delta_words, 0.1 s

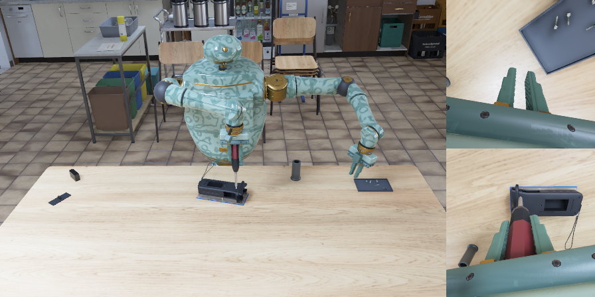R 15 853 1465, 0 100 3, -100 0 8, 30. L 531 1012 1563, -23 97 7, 61 20 -77, 15. Base. Camera 1078, -2 48 87, 100 4 0

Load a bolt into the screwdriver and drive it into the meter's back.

R up 1 close 30 L right 36 down 6 away 7 tipaway 2 ccw 19 tipright 7 B500500500
